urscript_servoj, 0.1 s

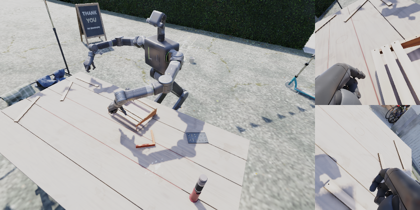R joints 44 74 -40 88 92 -56 -23, 493 -454 129, 0 0 -100, 90 45 0, 27, tips 17 18 106, 17 76 107, 6 44 74, -10 40 65, -21 39 60. L joints 85 34 -87 54 115 -72 -47, 580 213 124, -24 4 -97, -41 90 14, 72, tips 15 12 123, 15 -105 124, 6 -43 74, -9 -40 66, -21 -39 59. Torso joints 274. Base. Camera 968 1031 948, -52 -56 -65, -76 65 5
servoj([0.7599, 1.2958, -0.6998, 1.5279, 1.6011, -0.9776, -0.4000]) # right
rq_move(182) # right
set_thumb([0.017, 0.018, 0.106]) # right
set_index([0.017, 0.076, 0.107]) # right
set_middle([0.006, 0.044, 0.074]) # right
set_ring([-0.010, 0.040, 0.065]) # right
set_little([-0.021, 0.039, 0.060]) # right
servoj([1.4881, 0.5957, -1.5244, 0.9401, 2.0052, -1.2594, -0.8214]) # left
rq_move(65) # left
set_thumb([0.015, 0.012, 0.123]) # left
set_index([0.015, -0.105, 0.124]) # left
set_middle([0.006, -0.043, 0.074]) # left
set_ring([-0.009, -0.040, 0.066]) # left
set_little([-0.021, -0.039, 0.059]) # left
set_torso([0.274])
set_base([0.000, 0.000, 0.0000])

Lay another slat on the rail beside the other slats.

servoj([0.7669, 1.2082, -0.7111, 1.3798, 1.5705, -0.9563, -0.4574]) # right
rq_move(183) # right
set_thumb([0.017, 0.017, 0.106]) # right
set_ring([-0.010, 0.041, 0.065]) # right
set_index([0.015, -0.106, 0.124]) # left
set_little([-0.021, -0.039, 0.060]) # left
set_base([0.000, 0.000, -0.0002])
